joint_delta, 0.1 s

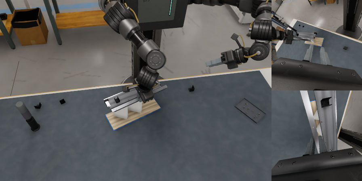R joints 112 -1 -140 62 -70 52 -146, 596 -168 222, -24 -8 -97, -91 -33 26, 14. L joints 108 32 -101 71 -72 64 157, 557 161 362, -34 -71 -61, -37 70 -61, 24. Torso joints 711. Base. Camera 1233 -294 1099, -61 10 -78, 15 99 1

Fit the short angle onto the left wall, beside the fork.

R501508509515500489507497 L500500501500500499501500 B500500500
